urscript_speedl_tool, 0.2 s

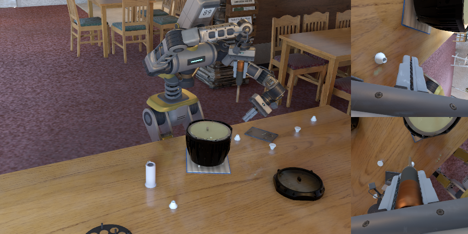R 298 608 1696, 0 100 0, -97 0 23, 31. L 363 865 1782, -72 64 -28, -68 -73 9, 2. Base. Camera 991, 1 44 90, 100 -2 0

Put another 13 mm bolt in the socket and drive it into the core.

speedl(in_tool([0.000, 0.000, 0.000, 0.00, 0.00, 0.00]), a=5) # right
rq_move(255) # right
speedl(in_tool([0.047, 0.048, 0.020, -0.35, 0.15, -1.13]), a=5) # left
rq_move(255) # left
set_base([0.000, 0.000, 0.00])
